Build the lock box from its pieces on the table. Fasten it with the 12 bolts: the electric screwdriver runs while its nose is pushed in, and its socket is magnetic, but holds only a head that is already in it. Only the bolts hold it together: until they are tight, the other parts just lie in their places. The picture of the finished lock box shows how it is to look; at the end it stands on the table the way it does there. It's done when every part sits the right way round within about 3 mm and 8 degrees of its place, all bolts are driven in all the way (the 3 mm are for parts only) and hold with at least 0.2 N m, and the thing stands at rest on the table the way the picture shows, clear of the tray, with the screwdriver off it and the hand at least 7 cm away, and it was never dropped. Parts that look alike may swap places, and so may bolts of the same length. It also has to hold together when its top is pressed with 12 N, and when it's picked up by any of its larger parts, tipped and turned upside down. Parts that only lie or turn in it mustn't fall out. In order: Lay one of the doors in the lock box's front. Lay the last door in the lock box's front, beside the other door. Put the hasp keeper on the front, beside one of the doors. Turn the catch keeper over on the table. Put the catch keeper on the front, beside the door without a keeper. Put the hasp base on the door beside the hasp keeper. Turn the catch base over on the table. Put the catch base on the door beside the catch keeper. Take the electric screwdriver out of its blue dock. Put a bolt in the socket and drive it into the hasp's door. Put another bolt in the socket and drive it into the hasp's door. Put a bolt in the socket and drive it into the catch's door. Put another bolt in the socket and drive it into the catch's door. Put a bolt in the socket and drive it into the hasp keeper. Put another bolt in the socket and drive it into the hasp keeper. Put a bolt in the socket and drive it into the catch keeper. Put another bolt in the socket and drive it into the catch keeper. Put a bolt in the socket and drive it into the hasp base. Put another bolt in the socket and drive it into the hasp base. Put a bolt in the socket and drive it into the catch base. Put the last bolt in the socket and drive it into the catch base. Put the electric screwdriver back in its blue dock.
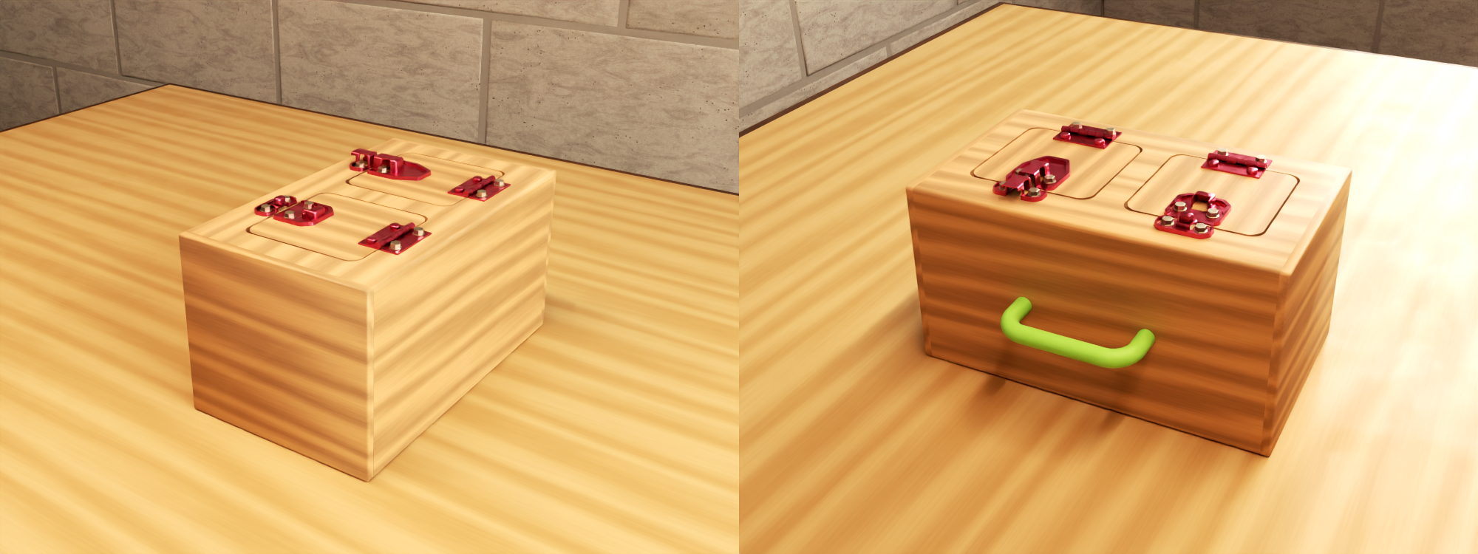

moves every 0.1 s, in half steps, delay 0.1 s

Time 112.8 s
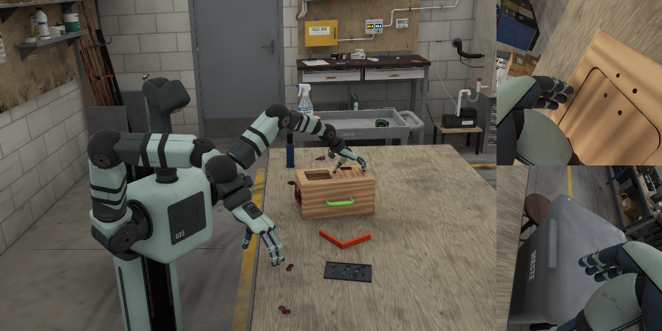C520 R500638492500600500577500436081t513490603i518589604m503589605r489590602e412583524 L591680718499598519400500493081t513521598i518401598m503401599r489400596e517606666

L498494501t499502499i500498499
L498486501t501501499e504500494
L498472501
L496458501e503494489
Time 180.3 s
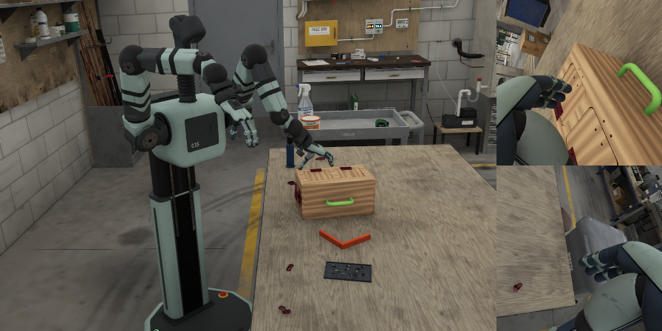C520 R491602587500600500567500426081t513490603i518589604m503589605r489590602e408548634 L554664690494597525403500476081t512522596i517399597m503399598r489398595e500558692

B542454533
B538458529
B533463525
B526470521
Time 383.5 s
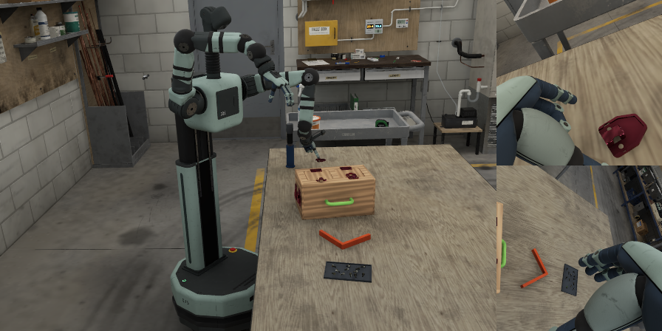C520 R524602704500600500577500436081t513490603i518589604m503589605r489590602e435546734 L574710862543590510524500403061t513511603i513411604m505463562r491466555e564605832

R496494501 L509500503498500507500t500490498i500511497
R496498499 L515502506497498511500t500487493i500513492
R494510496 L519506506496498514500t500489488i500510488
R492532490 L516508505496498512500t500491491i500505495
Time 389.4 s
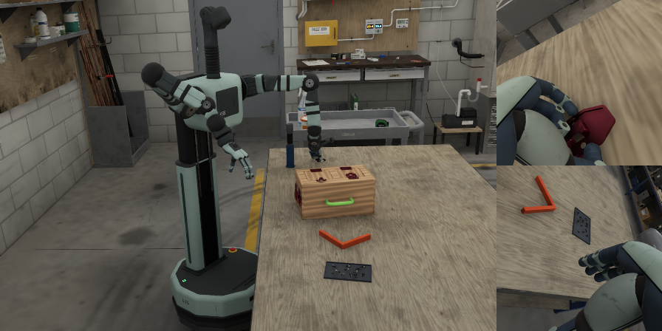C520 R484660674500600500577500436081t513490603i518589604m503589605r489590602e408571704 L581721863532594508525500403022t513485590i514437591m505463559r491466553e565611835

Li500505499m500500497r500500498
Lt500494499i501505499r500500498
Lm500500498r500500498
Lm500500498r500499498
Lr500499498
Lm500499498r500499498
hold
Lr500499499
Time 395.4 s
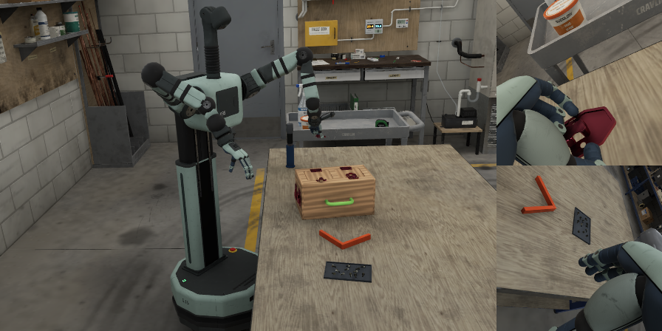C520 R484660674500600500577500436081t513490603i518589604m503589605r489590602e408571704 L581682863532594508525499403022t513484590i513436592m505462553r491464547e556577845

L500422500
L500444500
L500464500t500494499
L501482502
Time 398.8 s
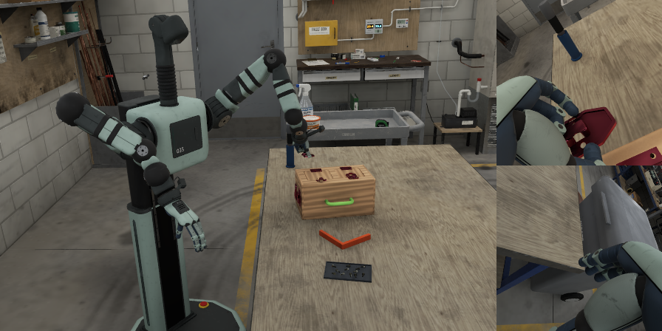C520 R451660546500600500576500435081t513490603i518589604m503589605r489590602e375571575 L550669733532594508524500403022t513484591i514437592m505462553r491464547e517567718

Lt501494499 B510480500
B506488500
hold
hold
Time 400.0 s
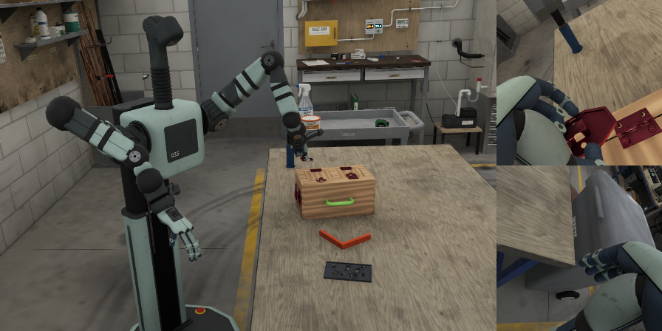C520 R449660539500600500576500435081t513490603i518589604m503589605r489590602e373571569 L548669726532594508524500403022t514484591i514437592m505462553r491464547e516567712

hold
hold
Lt500494499
hold
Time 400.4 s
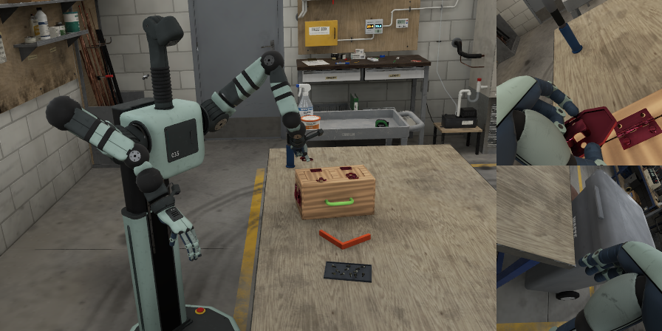C520 R449660539500600500576500435081t513490603i518589604m503589605r489590602e373571569 L548669726532594508524500403022t514484591i514437592m505462553r491464547e516567712

hold
hold
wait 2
L496498495500496500500
L492498490500488500500
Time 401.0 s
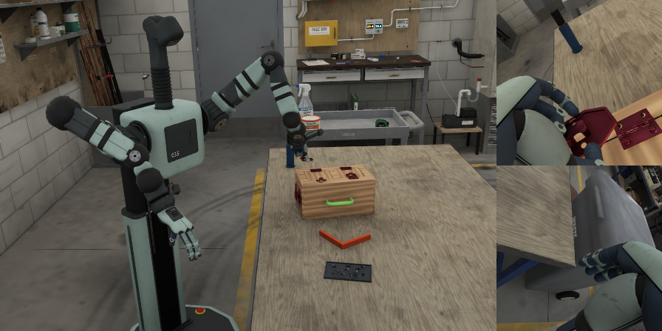C520 R449660539500600500576500435081t513490603i518589604m503589605r489590602e373571569 L548669726532594508524500403022t513484591i514437592m505462553r491464547e516567712

L488500483500480500500
L485500475500474500500
L483500468500466500500
L481500462500462500500
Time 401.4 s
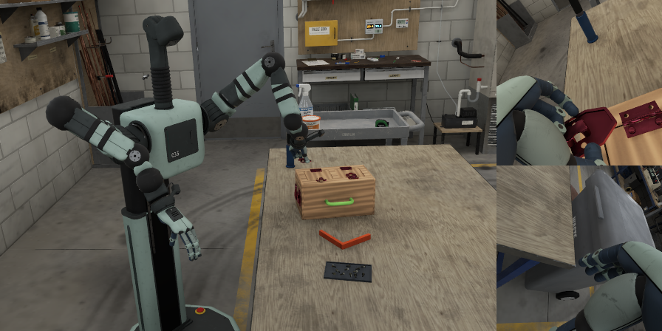C520 R449660539500600500576500435081t513490603i518589604m503589605r489590602e373571569 L546669722530594513539500408022t513484591i514437592m505462553r491464547e517568708

L479502463500460500500
L480502465500460500500
L482502464500460500500
L486502465498460501500
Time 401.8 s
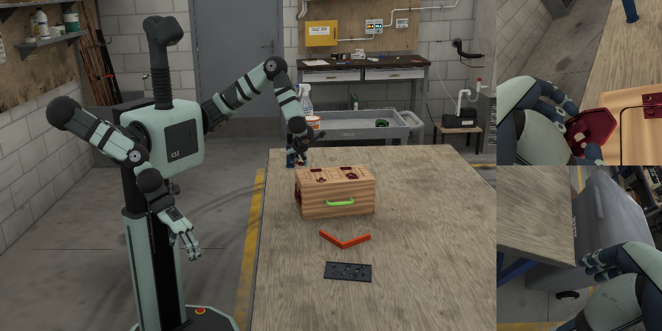C520 R449660539500600500576500435081t513490603i518589604m503589605r489590602e373571569 L541669713525594522567500426022t513484591i514437592m505462553r491464547e519572702

L496502468498460501500
L507502470500460500500e509520472
L519500475500460500500
L530498475500460500500
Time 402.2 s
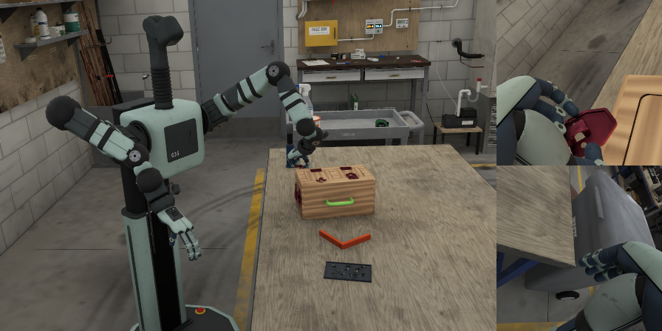C520 R449660539500600500576500435081t513490603i518589604m503589605r489590602e373571569 L542670706517594528586500449022t513484591i514437592m505462553r491464547e521576697

L535500478500460500500
L539502478500462500500
L539500483500460500500
L538500481499460498500
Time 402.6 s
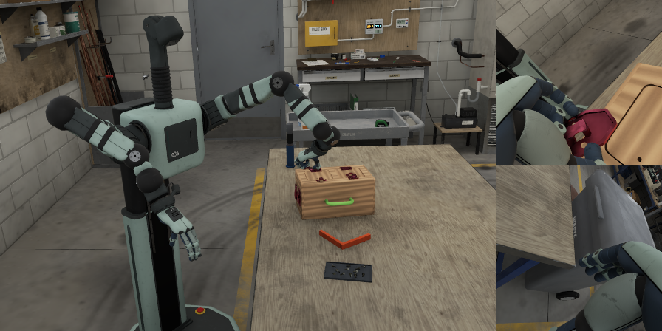C520 R449660539500600500576500435081t513490603i518589604m503589605r489590602e373571569 L549670702509594532596500473022t513484591i514437592m505462553r491464547e523582691

L534504482499462498500
L530506484498468501500
L523508486498474501500
L516510490499480498500
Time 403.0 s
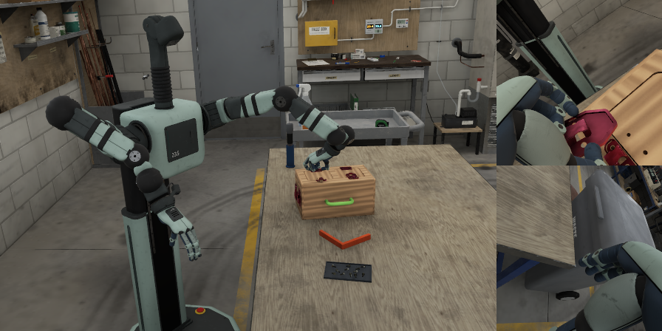C520 R449660539500600500576500435081t513490603i518589604m503589605r489590602e373571569 L557671698500594533600500499022t513484591i514437592m505462553r491464547e525594683

L508510497
L501508502500496500500
L496504501
hold
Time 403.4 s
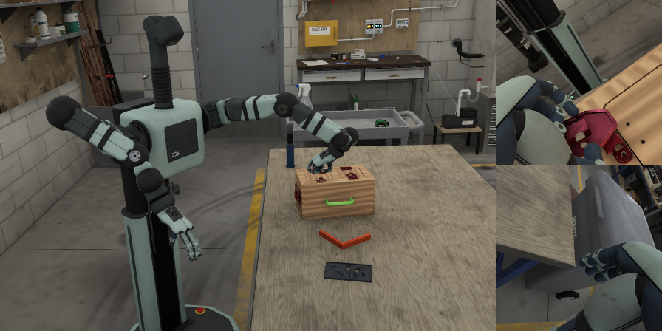C520 R449660539500600500576500435081t513490603i518589604m503589605r489590602e373571569 L558673697498594533600500506022t513484591i514437592m505462553r491464547e526600682

hold
L499500503
hold
hold
hold
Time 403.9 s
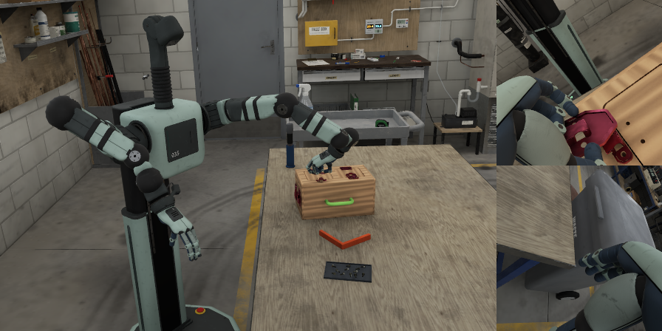C520 R449660539500600500576500435081t513490603i518589604m503589605r489590602e373571569 L558673697498594533600500506022t513484591i514437592m505462553r491464547e526600682

hold
Lt499494498
hold
Lt500494498
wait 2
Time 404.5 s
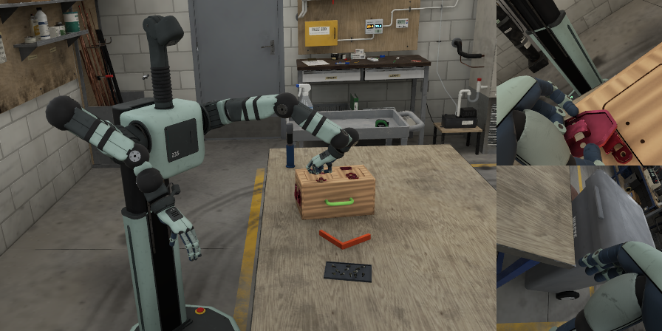C520 R449660539500600500576500435081t513490603i518589604m503589605r489590602e373571569 L558673697498594533600500506022t513484591i514437592m505462553r491464547e526600682

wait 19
Li501506498
hold
hold
hold
hold
Lt501494499
hold
hold
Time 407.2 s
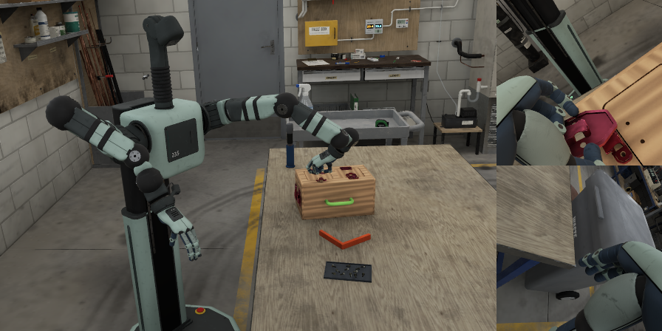C520 R449660539500600500576500435081t513490603i518589604m503589605r489590602e373571569 L558673697498594533600500506022t513484591i514437592m505462553r491464547e526600682

hold
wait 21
L497500503t500495498i500505498
L496502508t500496499
L498504513i500504499m500500501r500500501
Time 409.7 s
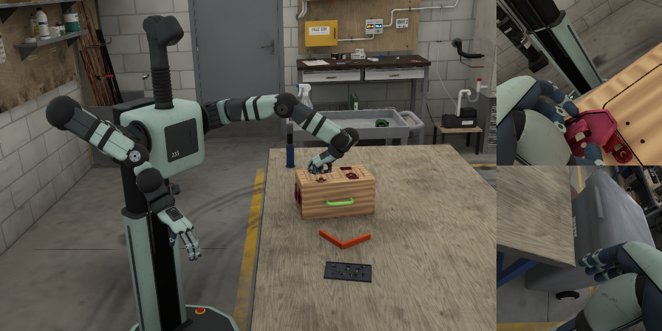C520 R449660539500600500576500435081t513490603i518589604m503589605r489590602e373571569 L558673697498594533600500506022t513484591i514437591m505462553r491464547e526600682

L501506521t500497499i500503499r500501502
L503508527m500500502
L505510534m500500502r500501502
L506512536i500502499m500501502
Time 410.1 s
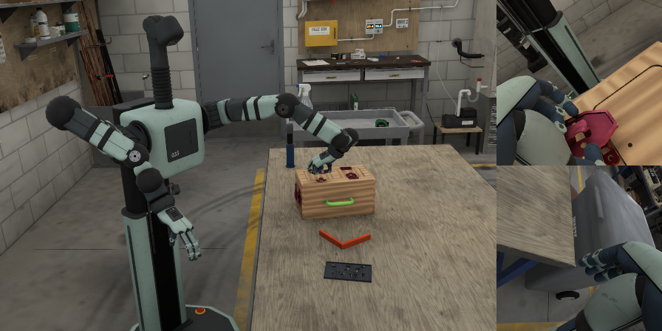C520 R449660539500600500576500435081t513490603i518589604m503589605r489590602e373571569 L559675701498594533600500506022t513485591i514437591m505462554r491465548e527601684

L505514534m500501502r500500502
L503516527
L500518519
L499518511t500498500m500500501
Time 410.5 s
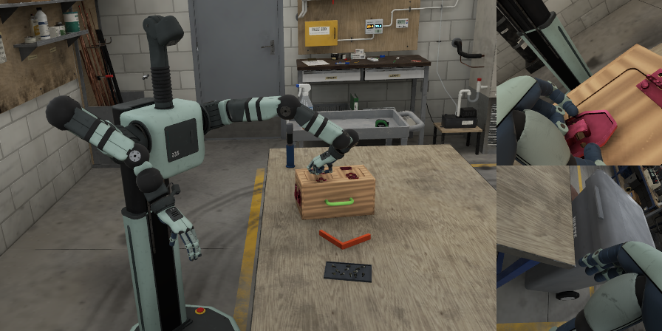C520 R449660539500600500576500435081t513490603i518589604m503589605r489590602e373571569 L560678708498594533600500506022t513485591i514437591m505463556r491465551e529604688

L498518507r500501501
L497514503
L496508501m500500501
L496506501
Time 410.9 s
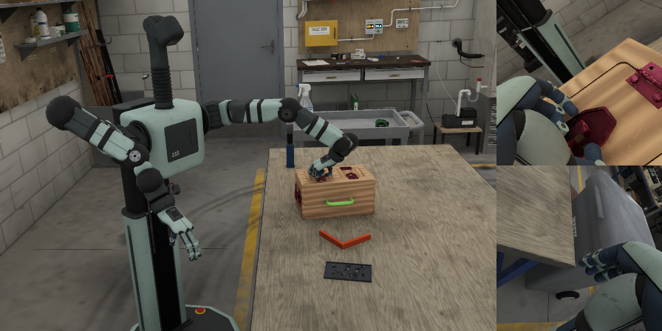C520 R449660539500600500576500435081t513490603i518589604m503589605r489590602e373571569 L561682709498594533600500506022t513485591i514437591m505463557r491466551e529607689

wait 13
Lt500497499i500502500
hold
hold
hold
hold
Lt500499500i500501500
Lt500501500i500499500
hold
hold
Lt500502500i500498500
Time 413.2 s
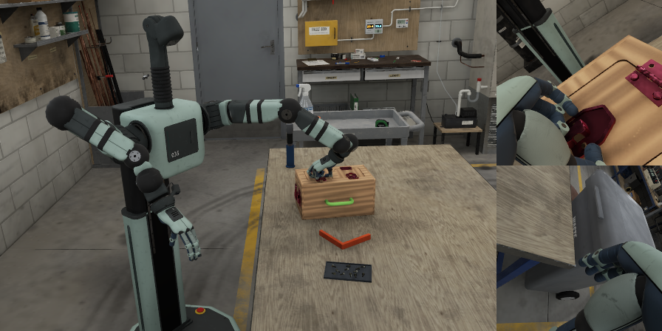C520 R449660539500600500576500435081t513490603i518589604m503589605r489590602e373571569 L560682709498594533600500506023t514486590i514436591m505463558r491466552e529607689

Lt500503500i500497500
Lt499505500i499497500
Lt498505500
Lt498505500
Li500499500
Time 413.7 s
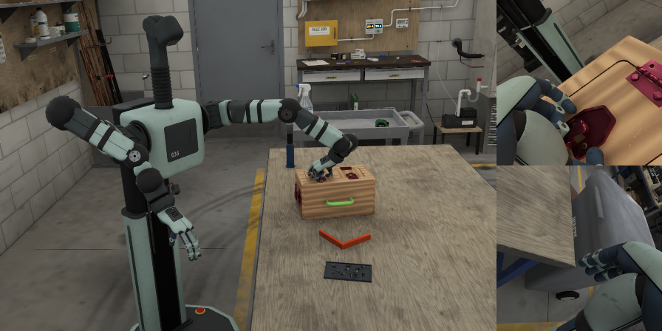C520 R449660539500600500576500435081t513490603i518589604m503589605r489590602e373571569 L560682709498594533600499506029t513490591i513433591m505463558r491466552e529607689

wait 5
L499498503
L498492501t500502499
L499482496t500501499
L500472494500498500500t501499500m500500502r500500502
